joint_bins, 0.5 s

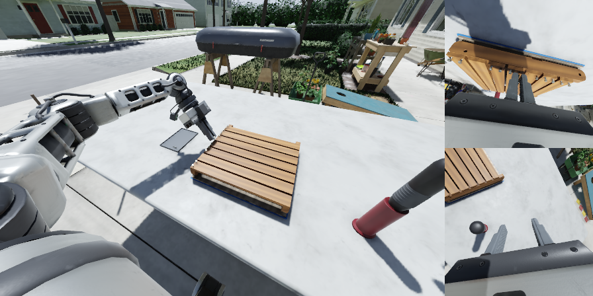R joints 97 61 -61 106 -90 87 -30, 490 -245 301, 56 26 -79, 82 -31 48, 52. L joints 74 60 -73 76 -62 82 104, 498 289 78, 2 -62 -79, 100 3 0, 6. Torso joints 281. Base. Head 28 40. Camera 115 40 404, 68 36 -64, 47 -88 0

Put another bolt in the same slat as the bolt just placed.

128 128 128 128 128 128 128 121 127 128 128 128 128 127 127 0 128 128 128 128 128 128
